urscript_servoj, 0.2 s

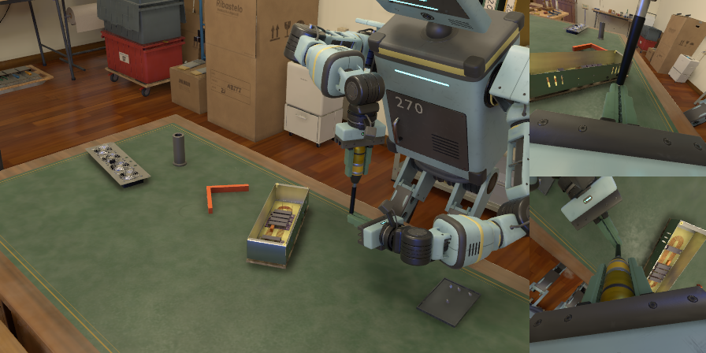R joints 129 3 -99 79 -74 83 11, 498 54 253, 2 2 -100, 89 -45 0, 32. L joints 60 27 -40 77 120 -73 95, 499 62 115, -17 -97 -17, -99 17 0, 2. Torso joints 426. Base. Camera 1550 775 918, -62 -62 -48, -71 70 2
servoj([2.2580, 0.0475, -1.7334, 1.3727, -1.2951, 1.4506, 0.1898]) # right
rq_move(180) # right
servoj([1.0390, 0.4741, -0.6992, 1.3508, 2.0922, -1.2789, 1.6589]) # left
rq_move(251) # left
set_torso([0.426])
set_base([0.000, 0.000, 0.0000])

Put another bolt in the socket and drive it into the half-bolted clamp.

servoj([2.2583, 0.0597, -1.7324, 1.3909, -1.2949, 1.4448, 0.1960]) # right
rq_move(254) # right
servoj([1.0389, 0.4734, -0.6987, 1.3520, 2.0936, -1.2777, 1.6591]) # left
rq_move(255) # left
